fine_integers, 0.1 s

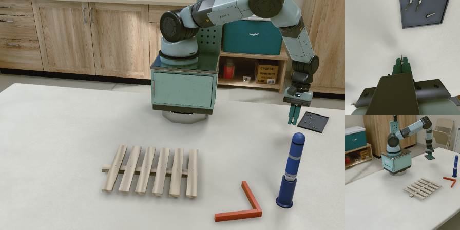R 91 431 56, 19 -5 -98, 32 95 1, 6. Camera 1276 149 682, -87 -14 -47, -16 99 1
9142,43078,5647,4797,29072,-338,610

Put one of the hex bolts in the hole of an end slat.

12049,37969,6222,5872,28029,-841,0
